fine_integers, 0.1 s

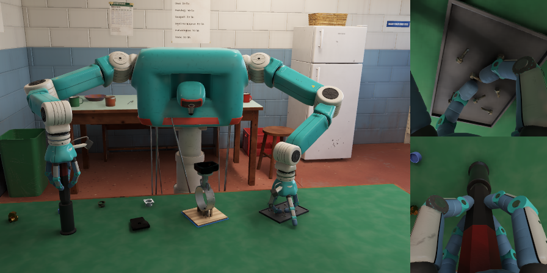R 486 -393 157, 0 0 -100, 99 -11 0, 21, tips 0 -16 123, 17 0 123, 0 18 123, -17 0 123. L 409 302 2, 1 0 -100, 10 -99 0, 8, tips 0 11 111, 96 0 108, 0 -11 111, -92 0 112. Base. Camera 1522 -62 587, -96 8 -27, 8 100 1
48622,-39293,15687,23392,20964,38,2108,0,-1629,12273,1740,0,12283,0,1819,12310,-1725,0,12255,40942,30182,195,-31351,-1626,-111,809,0,1093,11092,9596,0,10844,0,-1057,11095,-9221,0,11203,0,0,0

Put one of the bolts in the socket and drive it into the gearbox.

48639,-39276,15760,23388,20962,23,632,0,531,10898,-1261,100,10283,200,-1381,10211,1275,100,10156,40879,30220,-28,-31336,-1661,-75,758,0,793,11192,9625,0,10818,0,-757,11195,-9610,0,10816,1,0,0
